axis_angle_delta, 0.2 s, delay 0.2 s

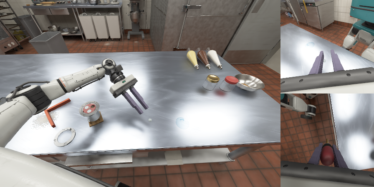R 384 -368 263, 0 1 -100, 100 2 0, 36. L 437 106 95, -35 -78 -51, -92 40 2, 27. Base. Head 18 45. Camera 148 25 499, 67 22 -71, 31 -95 0

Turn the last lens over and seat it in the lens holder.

right position: 0.0 0.0 0.1; gripper: 2.6
left position: 1.1 -3.6 -5.4; rotation: -0.97 0.22 -0.03 6.2
base: 0.0 0.0 0.0
